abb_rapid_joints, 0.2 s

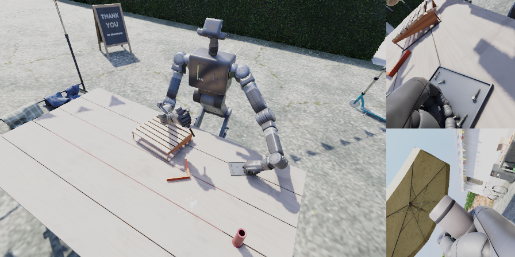R joints 36 2 -26 82 126 -46 15, 491 88 329, -43 76 50, 90 42 12, 0, tips 36 65 102, 19 35 72, 6 33 72, -9 29 68, -21 28 67. L joints 50 45 -26 37 85 -99 -113, 469 462 -3, 0 -4 -100, 3 100 -4, 0, tips 18 -38 104, 19 -53 106, 7 -43 67, -10 -41 60, -21 -41 54. Torso joints 271. Base. Camera 1292 431 948, -70 -29 -65, -42 90 5
T_ROB_R: MoveAbsJ [35.5,2.0,-25.9,82.3,126.2,-45.6,14.6], vmax, fine, tool0;
T_ROB_R: g_MoveTo 0.0;
T_ROB_R: Set_thumb [36.4,65.4,101.6];
T_ROB_R: Set_index [19.5,34.7,72.2];
T_ROB_R: Set_middle [5.8,33.3,71.8];
T_ROB_R: Set_ring [-8.8,28.7,68.2];
T_ROB_R: Set_little [-21.0,27.9,67.0];
T_ROB_L: MoveAbsJ [50.1,44.7,-25.9,37.3,85.3,-99.0,-112.6], vmax, fine, tool0;
T_ROB_L: g_MoveTo 0.0;
T_ROB_L: Set_thumb [17.7,-38.1,104.4];
T_ROB_L: Set_index [19.4,-52.8,105.6];
T_ROB_L: Set_middle [6.7,-43.5,67.4];
T_ROB_L: Set_ring [-10.1,-40.6,60.1];
T_ROB_L: Set_little [-20.9,-40.9,54.2];
Set_torso [270.6];
Set_base [0.0,0.0,0.0];

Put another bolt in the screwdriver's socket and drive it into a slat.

T_ROB_R: MoveAbsJ [35.7,2.1,-26.1,82.4,126.0,-45.5,14.8], vmax, fine, tool0;
T_ROB_R: Set_thumb [33.6,70.9,98.3];
T_ROB_R: Set_index [21.5,44.7,55.2];
T_ROB_R: Set_middle [6.3,42.3,56.9];
T_ROB_R: Set_ring [-9.8,42.7,51.2];
T_ROB_R: Set_little [-21.9,38.9,47.1];
T_ROB_L: MoveAbsJ [50.1,44.5,-25.9,36.8,85.4,-99.0,-113.0], vmax, fine, tool0;
T_ROB_L: Set_thumb [17.5,-41.9,104.0];
T_ROB_L: Set_index [19.4,-50.0,105.5];
T_ROB_L: Set_middle [6.6,-43.6,65.2];
T_ROB_L: Set_ring [-10.1,-41.6,57.7];
T_ROB_L: Set_little [-20.9,-40.7,52.7];
Set_base [-0.1,-0.1,0.0];
